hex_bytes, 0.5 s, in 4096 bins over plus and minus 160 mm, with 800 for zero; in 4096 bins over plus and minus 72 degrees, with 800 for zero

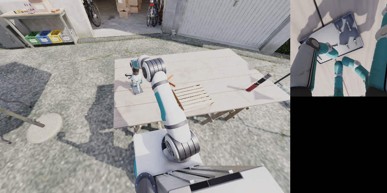R -84 763 698, 1 100 -1, 85 0 52, 14, tips 0 -15 133, 112 -37 130, 9 12 133, -9 12 132, -113 -37 129. Base. Head -11 55. Camera 1573, 0 82 58, 100 0 0

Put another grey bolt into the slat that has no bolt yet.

7F58048077FE7FB8BBE97800800800800800800800800800800800800800800800800800800800800
